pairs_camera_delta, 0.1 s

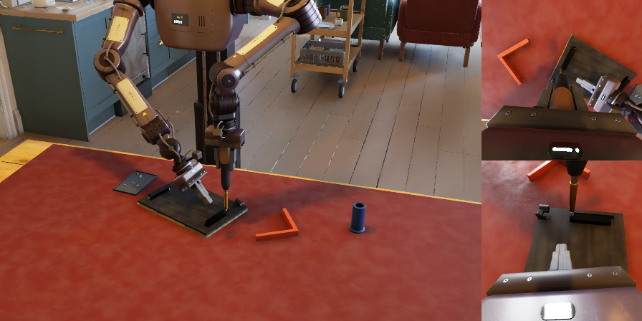R -108 131 1868, 58 81 9, -46 41 -79, 0. L -47 15 1737, 0 89 46, -96 -14 26, 34. Base. Camera 1007, -1 -89 -46

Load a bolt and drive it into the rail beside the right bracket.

R: position x=+0 y=+4 z=+3 rotation rx=+0.2 ry=-0.1 rz=+0.3 grip=+1 | L: position x=+1 y=+9 z=+5 grip=-34 | base forward=+0 left=+0 turn_left=+0.0
